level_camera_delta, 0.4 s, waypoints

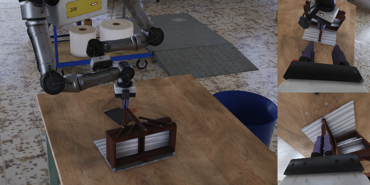R -44 993 1774, 0 100 0, 99 0 15, 7. L -133 906 1905, 43 50 -75, -87 0 -50, 54. Base. Camera 1174, 1 46 89, 100 -2 0

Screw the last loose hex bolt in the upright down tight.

R501498499499388500514 L500500499 B500500500
